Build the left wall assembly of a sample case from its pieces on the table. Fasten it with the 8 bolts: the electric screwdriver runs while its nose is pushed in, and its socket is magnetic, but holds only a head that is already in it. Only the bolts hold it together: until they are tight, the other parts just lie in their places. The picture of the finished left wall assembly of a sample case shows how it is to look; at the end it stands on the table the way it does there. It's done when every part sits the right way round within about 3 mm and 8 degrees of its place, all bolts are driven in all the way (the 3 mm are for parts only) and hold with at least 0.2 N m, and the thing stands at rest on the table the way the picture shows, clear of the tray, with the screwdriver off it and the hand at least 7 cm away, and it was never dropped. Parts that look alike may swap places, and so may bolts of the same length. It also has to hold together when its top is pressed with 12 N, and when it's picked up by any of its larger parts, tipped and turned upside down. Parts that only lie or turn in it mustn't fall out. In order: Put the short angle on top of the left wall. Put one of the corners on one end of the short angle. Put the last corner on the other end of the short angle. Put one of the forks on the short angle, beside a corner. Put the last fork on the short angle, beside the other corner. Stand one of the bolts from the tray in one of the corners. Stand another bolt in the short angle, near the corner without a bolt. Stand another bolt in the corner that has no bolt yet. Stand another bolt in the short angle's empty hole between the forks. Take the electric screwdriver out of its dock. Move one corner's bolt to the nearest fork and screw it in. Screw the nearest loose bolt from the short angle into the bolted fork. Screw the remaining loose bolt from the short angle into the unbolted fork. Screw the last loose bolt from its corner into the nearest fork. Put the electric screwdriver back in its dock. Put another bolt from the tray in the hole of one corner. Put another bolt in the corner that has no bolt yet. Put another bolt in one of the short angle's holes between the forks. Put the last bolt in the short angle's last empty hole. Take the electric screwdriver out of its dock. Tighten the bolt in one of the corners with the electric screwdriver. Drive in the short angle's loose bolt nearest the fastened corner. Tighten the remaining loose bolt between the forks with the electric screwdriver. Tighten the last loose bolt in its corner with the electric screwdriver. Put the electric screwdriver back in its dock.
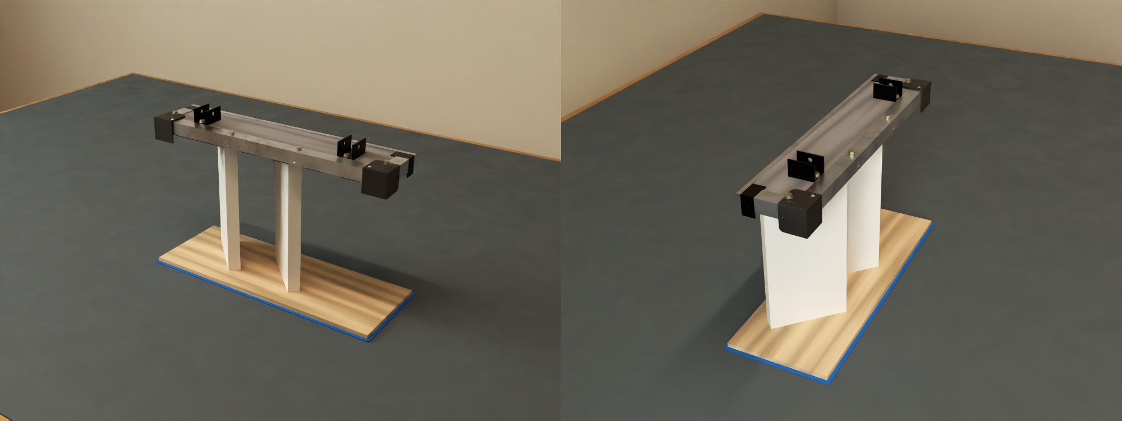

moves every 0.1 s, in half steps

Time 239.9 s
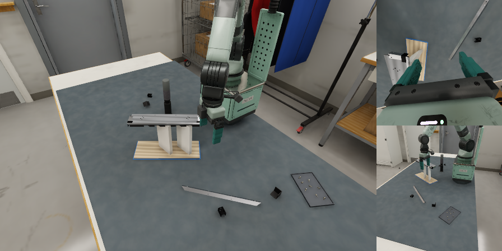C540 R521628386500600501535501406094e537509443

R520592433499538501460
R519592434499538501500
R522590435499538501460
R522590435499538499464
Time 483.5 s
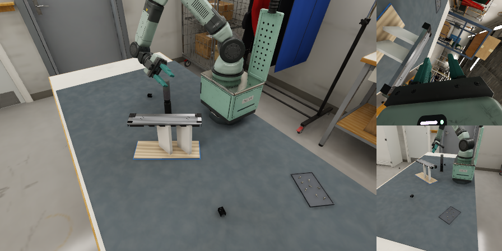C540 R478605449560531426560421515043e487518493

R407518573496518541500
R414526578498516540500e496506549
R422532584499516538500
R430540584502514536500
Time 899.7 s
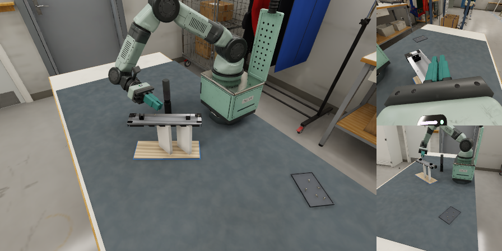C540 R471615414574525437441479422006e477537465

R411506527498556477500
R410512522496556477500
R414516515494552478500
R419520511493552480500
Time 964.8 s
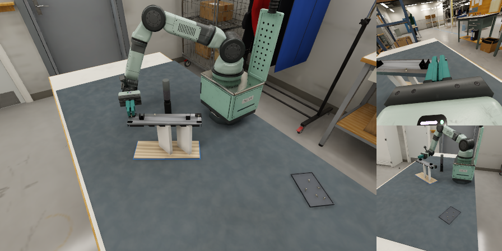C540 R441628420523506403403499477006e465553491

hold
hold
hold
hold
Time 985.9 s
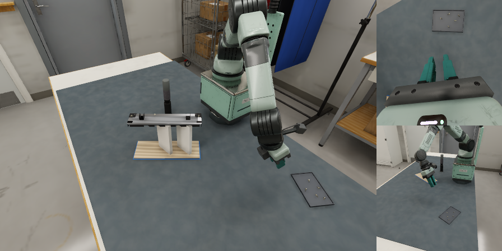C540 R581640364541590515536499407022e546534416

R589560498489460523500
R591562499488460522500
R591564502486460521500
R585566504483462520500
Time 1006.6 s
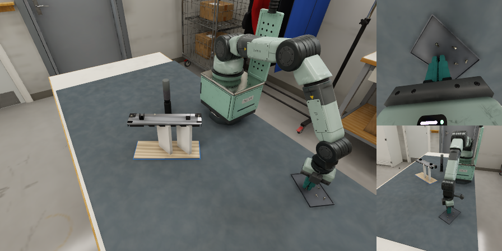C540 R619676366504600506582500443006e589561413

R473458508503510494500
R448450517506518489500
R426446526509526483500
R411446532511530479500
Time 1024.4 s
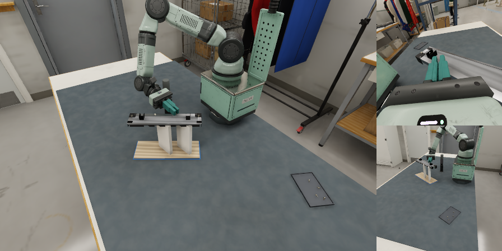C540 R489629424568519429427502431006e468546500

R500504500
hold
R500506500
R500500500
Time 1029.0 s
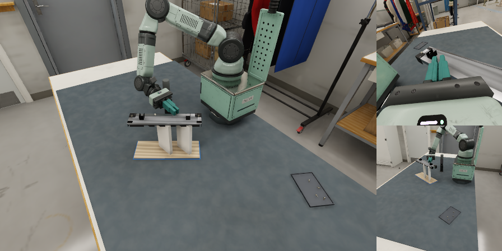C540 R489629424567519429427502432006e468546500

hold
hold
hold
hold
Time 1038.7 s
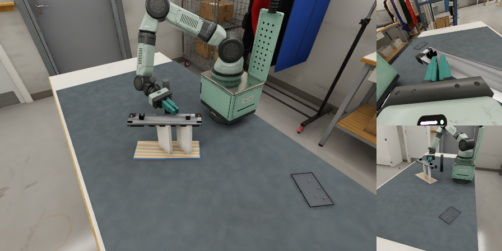C540 R488628424567519429427502432008e468545500

R492462515510500508540
R491460529520500517538
R491468546535502527500
R490480560545502532500
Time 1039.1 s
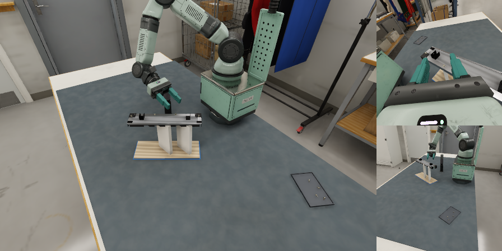C540 R486621430564537432426503432056e478529499

R488484570546500534500
R484490581546500534500
R484496590549500534500
R481498592549500534500
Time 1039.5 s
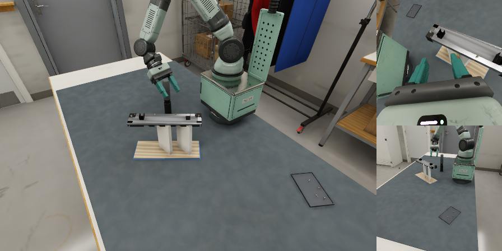C540 R483619446550570450424507435056e497510495

R478496598548502535500
R475496603546504536500
R472496603545506538500
R472494601543506539500
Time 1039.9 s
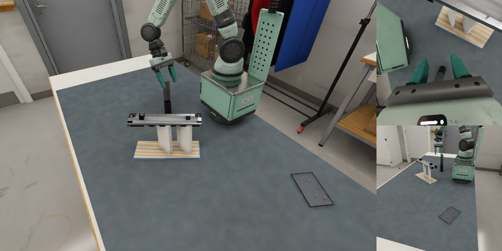C540 R478618467527593475420507440056e513501492

R472494598540506539500
R477498582534506534500
R481506560523504525500
R488512535513502515500
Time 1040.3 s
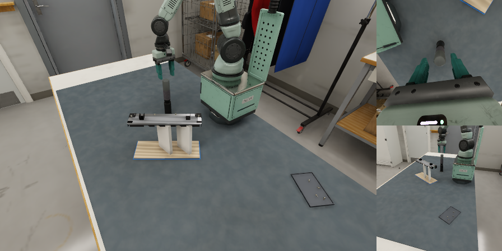C540 R473617483504600496417501444056e524497491

R493518517507502507500
R500516506
R499512501
hold
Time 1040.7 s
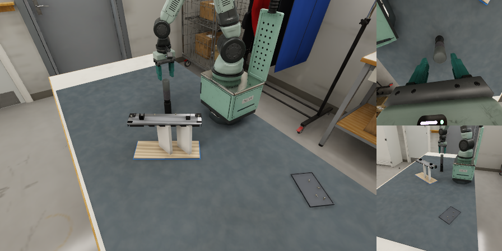C540 R473620485500600499416500445056e522497491

R499504499
hold
hold
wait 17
R500502500
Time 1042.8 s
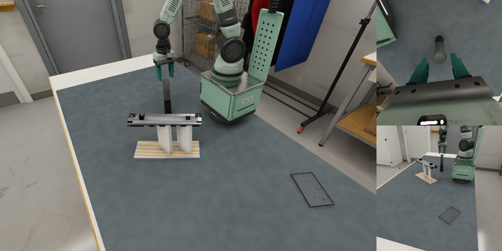C540 R472621485500600499416500445056e522497491

R500510500
R501520501
R501534501
R499546501
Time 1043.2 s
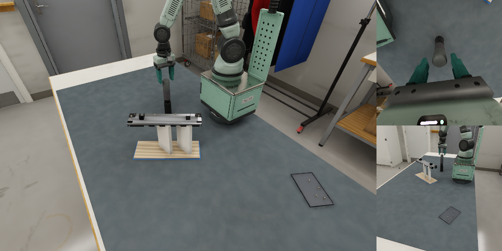C540 R472626485500600499416500445056e518499490

R500556500503498500500
R500554500
R499544499
R497534500
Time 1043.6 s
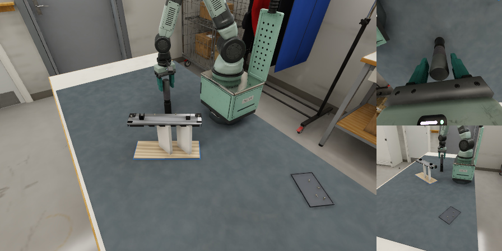C540 R472636485500600501417501444056e508503489

R499524501
R499516501
R500510500
R500506500
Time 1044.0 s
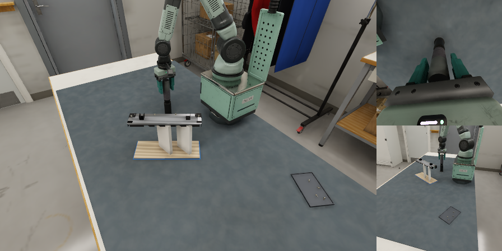C540 R472639485500600501417501444056e504506488

R500504500
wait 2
R500500500500500500460
R500500500500500500460
R500500500500500500460
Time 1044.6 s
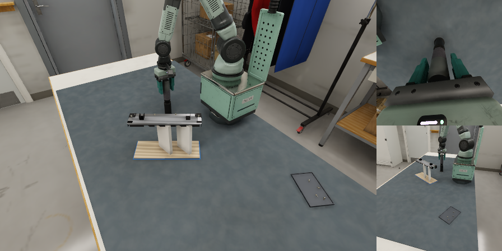C540 R472640485500600501417501444055e503506488

hold
R500500500500500500460
hold
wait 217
R500492500
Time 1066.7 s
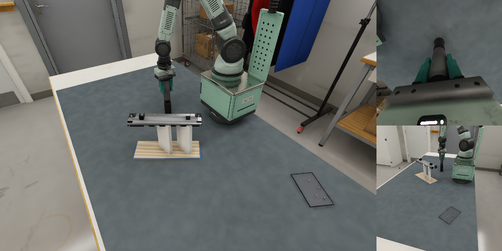C540 R472640485500600501417501444037e503506488

R500484500
R500466500
R499448501e547474514
R499432501
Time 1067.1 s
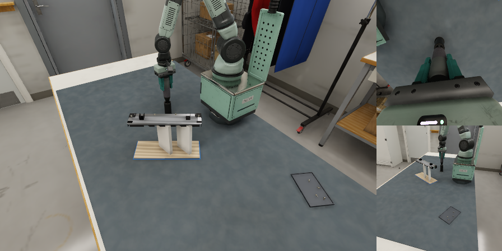C540 R472634485500600501417501444037e509503489

R497422503
R499422501
R500420500
R491420487500504500500
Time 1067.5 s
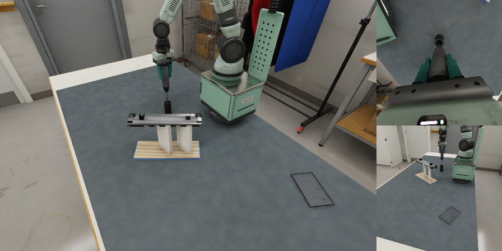C540 R472618486500600501417501444037e524497491

R478420469500510500500
R463426450500516500500
R454430437500518500500
R450434427499520501500
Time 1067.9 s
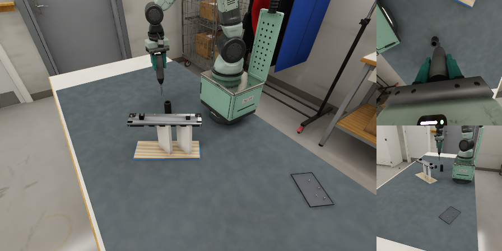C540 R465603477501600501412501453037e529495490

R450438421499522501500
R452444417500524500500
R455452411500522500500
R455458408499522501500
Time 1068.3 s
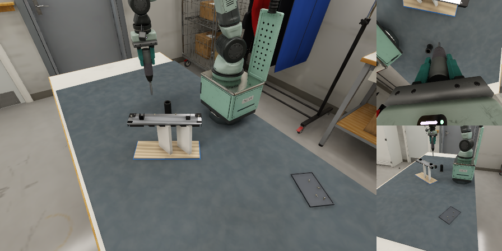C540 R456591460501600501405501468037e524497485

R457464407499524501500
R457470404499524501500
R460478404500524500500
R463482402500522500500
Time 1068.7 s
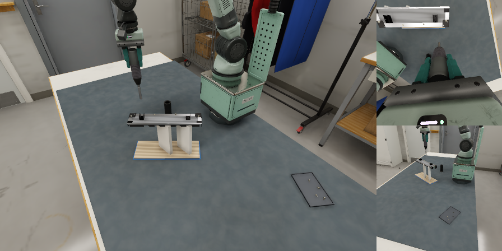C540 R447585440501600500401501484037e515501477

R468486405499522501500
R476494422499518501500
R482500441499514501500
R489508467500508500500
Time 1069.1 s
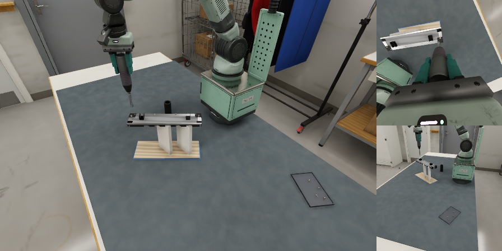C540 R442584424500600500400500498037e508507468

R495512483
R499514493
R500510497
R500504500
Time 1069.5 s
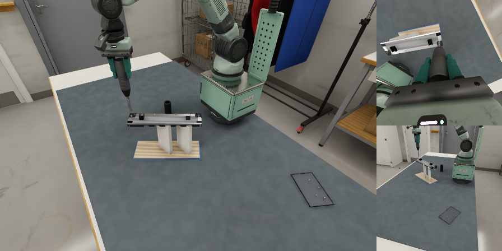C540 R441587421500600500400500499037e506509466

R500500500
hold
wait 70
R500500500
R499508501e494502505
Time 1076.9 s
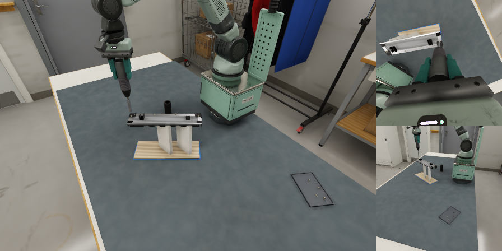C540 R441587421500600500400500499037e506509466

R499516501
R496518501
R497514500
R497510500
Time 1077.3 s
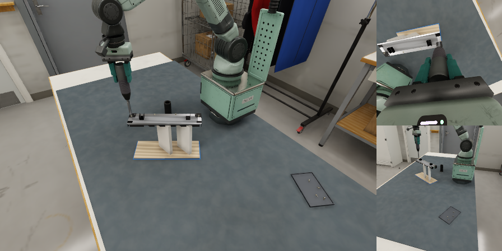C540 R441591421500600500400500499037e505510467

R497506500
hold
hold
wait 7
R500500500
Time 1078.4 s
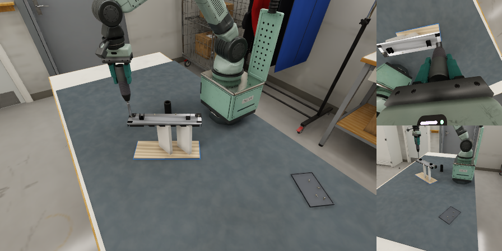C540 R440592421500600500400500499037e504510466

hold
R501500501
R500500500
R500500500
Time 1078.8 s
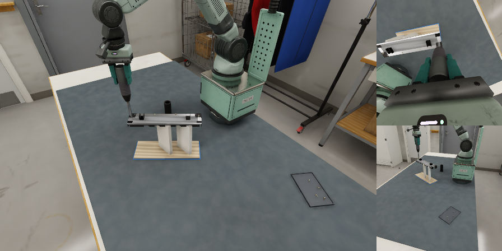C540 R440592421500600500400500499037e504510466

hold
R500498503
R503498503
hold
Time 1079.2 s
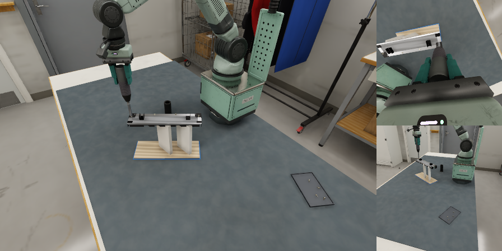C540 R441593422500600499400500499037e504510467

R504500502
R503500500500500500500
R503498497
R503498497
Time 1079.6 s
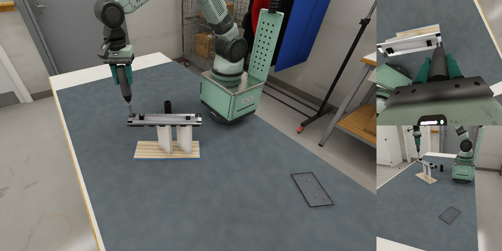C540 R441593421500600500400500499037e505509467

R502498496
R500500497
R499500496
R497500497
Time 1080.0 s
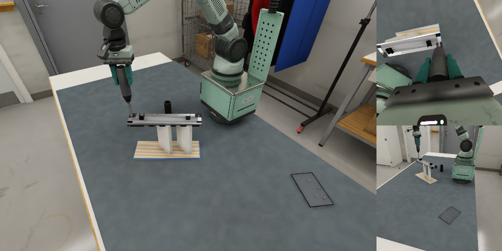C540 R441593421500600501400500499037e505510466

R497498497
R496498498
R497498500
R497498503
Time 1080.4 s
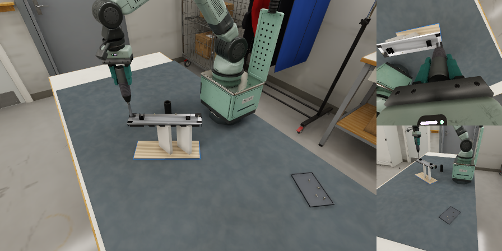C540 R441593421501600500400501499037e504510466

R500498503
R501498501
hold
hold
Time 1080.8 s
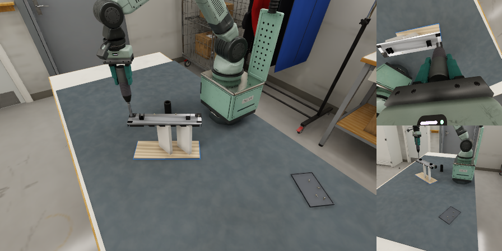C540 R441593421501600500400501499037e504510466

hold
R500500500
hold
hold
